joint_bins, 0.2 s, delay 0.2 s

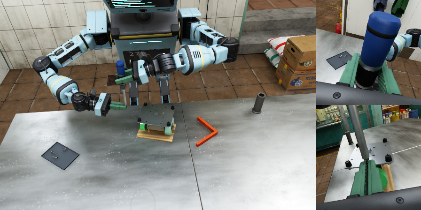R joints 91 60 -75 108 -15 33 -96, 510 -124 154, 18 98 -8, 98 -18 0, 3. L joints 128 24 -88 98 -46 23 -40, 513 -126 317, 3 -97 -25, -100 -3 0, 31. Torso joints 338. Base. Camera 1383 -7 948, -74 3 -67, 7 100 -3

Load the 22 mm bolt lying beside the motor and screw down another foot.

128 128 128 128 128 128 128 0 128 128 128 128 128 128 128 1 128 128 128 128
